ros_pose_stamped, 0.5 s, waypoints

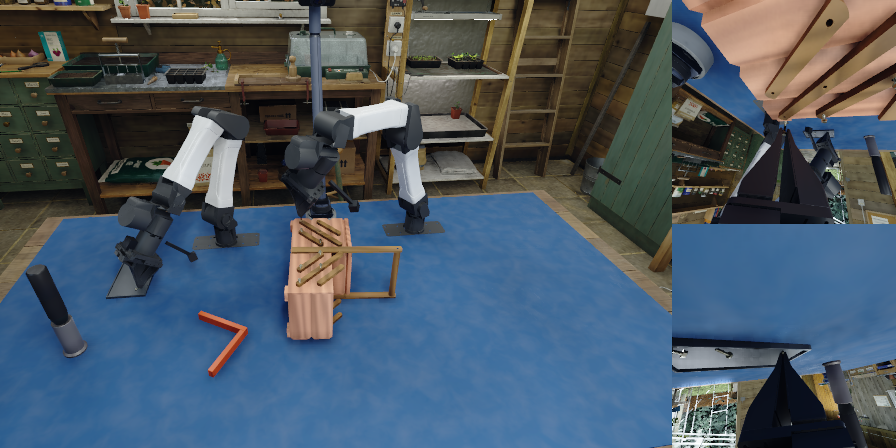R 250 -503 17, 37 -55 -75, 83 56 1, 1. L 222 -75 188, -30 -49 -82, 85 -53 1, 6. Camera 1113 -134 744, -82 14 -55, 15 99 2
right_pose: {position: {x: 0.2504, y: -0.5030, z: 0.0168}, orientation: {x: 0.441, y: 0.824, z: -0.165, w: 0.313}}
right_gripper: {position: 0.0015}
left_pose: {position: {x: 0.2218, y: -0.0754, z: 0.1878}, orientation: {x: 0.835, y: 0.462, z: -0.259, w: 0.147}}
left_gripper: {position: 0.0059}

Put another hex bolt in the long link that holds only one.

right_pose: {position: {x: 0.2504, y: -0.5028, z: 0.0169}, orientation: {x: 0.442, y: 0.825, z: -0.164, w: 0.312}}
right_gripper: {position: 0.0000}
left_pose: {position: {x: 0.2206, y: -0.0726, z: 0.1807}, orientation: {x: 0.835, y: 0.465, z: -0.258, w: 0.139}}
left_gripper: {position: 0.0000}
